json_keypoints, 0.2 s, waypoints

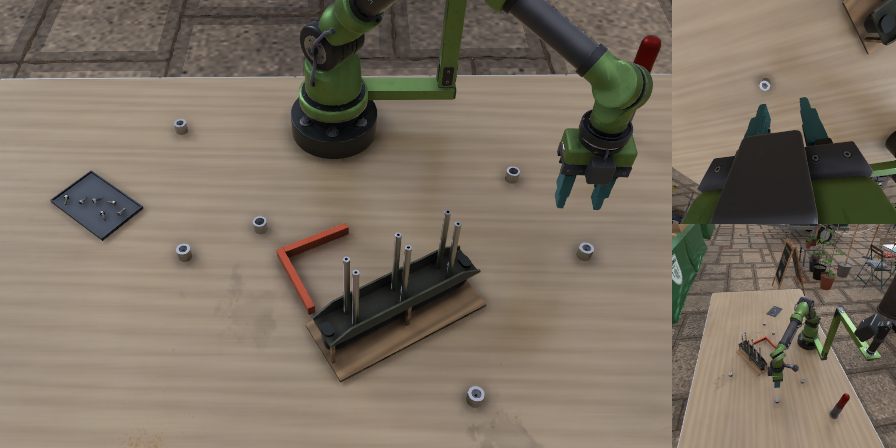R 315 384 149, 0 0 -100, -7 -100 0, 44. Camera 1025 34 956, -63 -2 -78, -1 100 -2
{"arm": {"points": [315.0, 384.6, 268.5, 317.3, 416.3, 148.4, 312.9, 352.1, 148.6]}}

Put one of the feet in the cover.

{"arm": {"points": [313.6, 412.6, 223.5, 316.6, 444.2, 103.4, 311.0, 380.2, 103.6]}}
